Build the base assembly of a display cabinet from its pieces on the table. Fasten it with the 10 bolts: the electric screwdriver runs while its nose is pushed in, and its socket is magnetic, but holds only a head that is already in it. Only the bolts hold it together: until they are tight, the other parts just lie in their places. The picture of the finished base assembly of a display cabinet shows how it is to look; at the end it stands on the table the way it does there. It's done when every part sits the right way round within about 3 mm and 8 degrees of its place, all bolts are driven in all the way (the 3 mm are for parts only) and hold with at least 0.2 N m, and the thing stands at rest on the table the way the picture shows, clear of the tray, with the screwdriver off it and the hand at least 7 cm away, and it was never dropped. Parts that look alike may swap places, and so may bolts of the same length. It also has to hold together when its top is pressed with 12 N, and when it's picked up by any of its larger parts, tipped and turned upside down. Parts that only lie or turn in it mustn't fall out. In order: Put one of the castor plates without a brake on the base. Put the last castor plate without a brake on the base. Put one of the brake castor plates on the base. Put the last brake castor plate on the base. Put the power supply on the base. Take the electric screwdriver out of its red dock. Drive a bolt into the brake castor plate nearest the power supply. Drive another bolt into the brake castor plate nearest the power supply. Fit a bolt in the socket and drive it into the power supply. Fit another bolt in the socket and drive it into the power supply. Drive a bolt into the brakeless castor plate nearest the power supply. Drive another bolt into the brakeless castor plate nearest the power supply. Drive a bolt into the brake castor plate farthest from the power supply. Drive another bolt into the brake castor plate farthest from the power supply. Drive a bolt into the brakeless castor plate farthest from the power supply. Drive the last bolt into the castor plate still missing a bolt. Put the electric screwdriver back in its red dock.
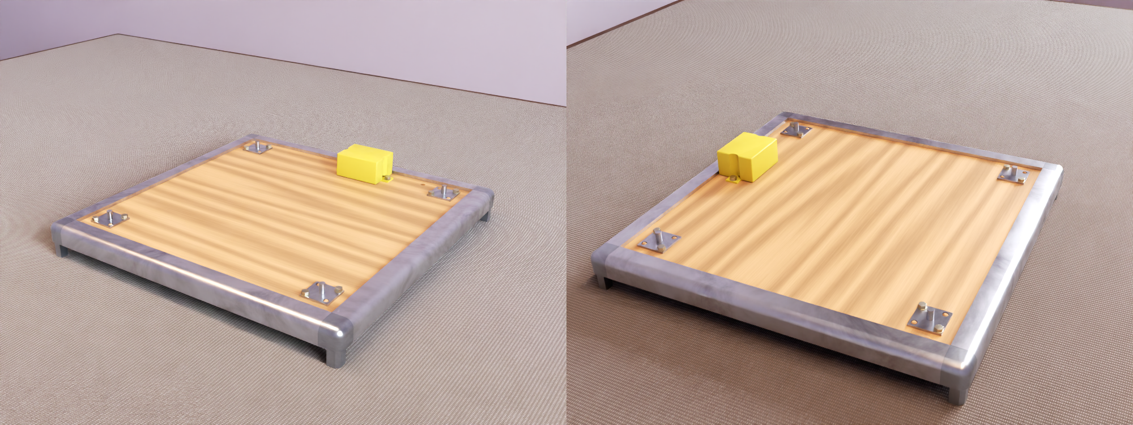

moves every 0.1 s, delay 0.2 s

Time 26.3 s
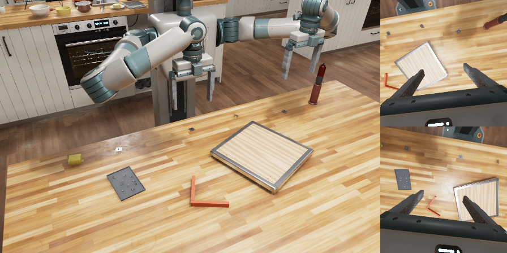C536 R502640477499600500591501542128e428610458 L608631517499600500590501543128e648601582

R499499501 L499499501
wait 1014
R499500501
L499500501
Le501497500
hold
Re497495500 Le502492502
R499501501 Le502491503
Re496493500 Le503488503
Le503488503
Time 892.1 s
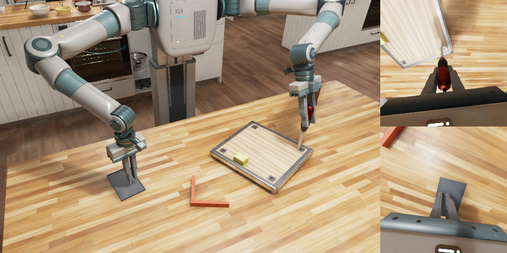C536 R446699441500600501417501444011e379593477 L614664478521593470581500558032e643575567

R501503504500555500500e502504499
R501502504500555500500
R501502504500556500500
R502501503500555500500
R501502503500553500500
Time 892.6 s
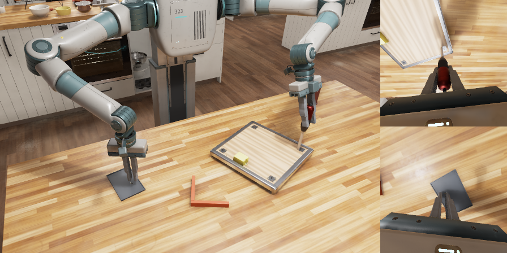C536 R446700442501600500401501514011e379594477 L614664478521593470581500558032e643575567

R501502503500546500500
R501501502500537500500e503502498
R501500502500524501500
R501500501500513501500
R501499501
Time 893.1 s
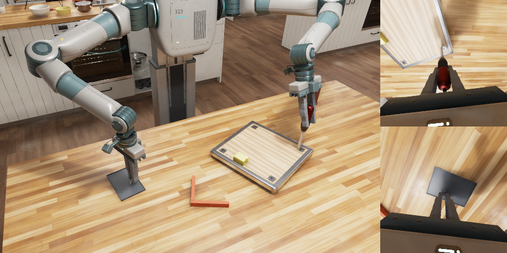C536 R447701443501600500431501572011e378596478 L614664478521593470581500558032e643576567

R501499501500502500500
hold
R500499501
hold
hold
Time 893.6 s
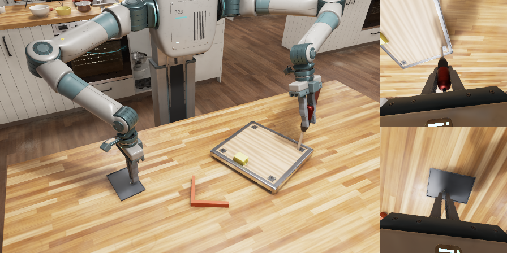C536 R447701443500600500440500580011e379596477 L614664478521593470581500558032e643576567

hold
hold
hold
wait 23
R501499501500502499500
R501499500501508495500
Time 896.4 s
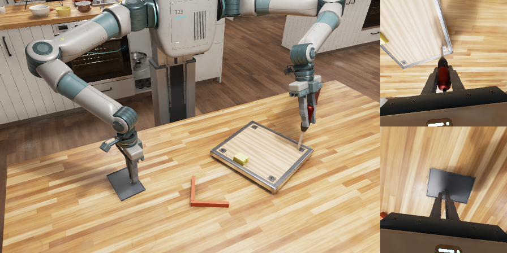C536 R447701443500600500440500580011e379596477 L614664478521593470581500558032e643576567

R501499499502516491503
R501499498503522488500
R501499498504526486495
R501499497505527486500
R501499497506526486500
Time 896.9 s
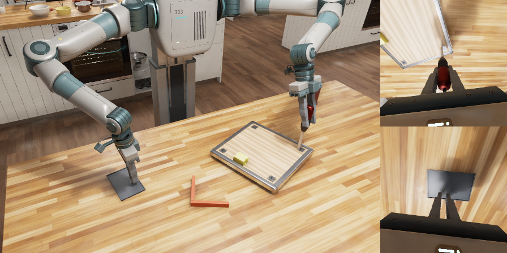C536 R447701442509600501454503589012e376596479 L614664478521593470581500558032e643576567

R502500497506523487500
R501501497505519489500
R501502499504512493500
R500503500
R500503501
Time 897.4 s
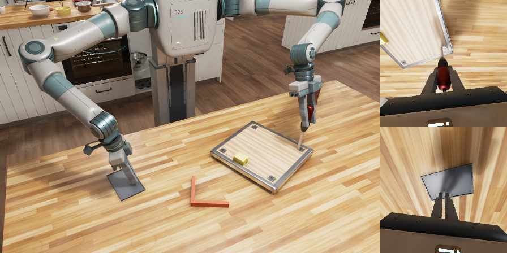C536 R448702441527596503484501599008e370598484 L614664478521593470581500558032e643576567

R501503501500501500500
R501502501
R501502501
R500502502
hold
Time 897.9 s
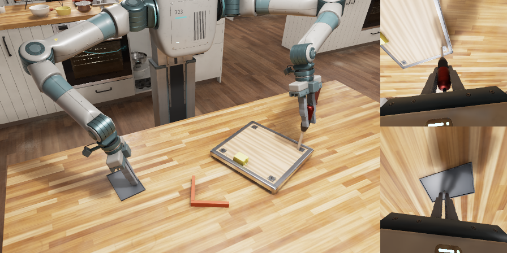C536 R448703441529596503488500599008e370599485 L614664478521593470581500558032e643576567

hold
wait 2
R500499501500500500503
R501499501500500500503
hold
R501499501500500500495
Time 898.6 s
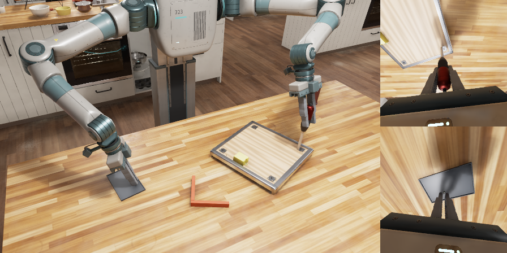C536 R448704441529596503488500599009e370599485 L614664478521593470581500558032e643576567

hold
hold
R500499500
hold
R500499500500500500497
R500499501
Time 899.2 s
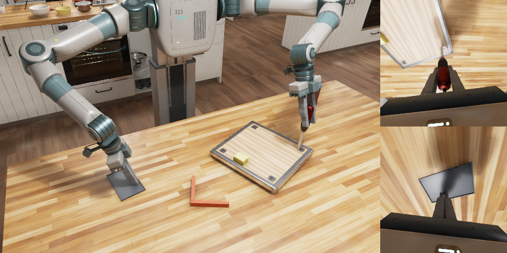C536 R448704441529596503488500599003e370599485 L614664478521593470581500558032e643576567

hold
hold
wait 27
R501494501
R501488501
R502475501499499500500
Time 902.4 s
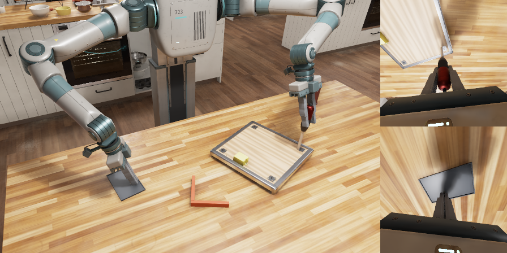C536 R448704441529596503488500599002e370599485 L614664478521593470581500558032e643576567

R504466502499497499500e495486502
R517465506497486498500
R532472512495473496500
R547482516492460495500
R556490519489452493500
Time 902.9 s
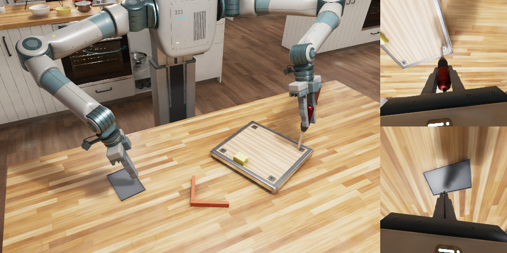C536 R450694442530595503481502598002e368596486 L614664478521593470581500558032e643576567

R561494521488449491500
R564496522487447490500
R565495522486447489500e537509476
R564496522485447488500
R562495523484448487500
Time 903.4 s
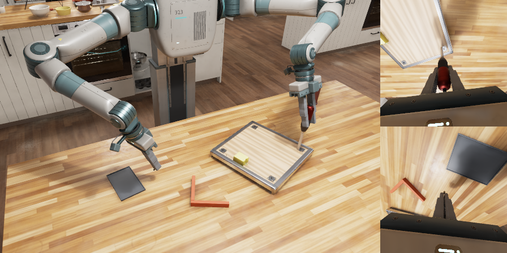C536 R472691448534593511428519566002e377597479 L614664478521593470581500558032e643576567

R561495523484448486500
R560495523483448486500
R560495523483448485500
R561496522482449484500e543513483
R562496522482449483500
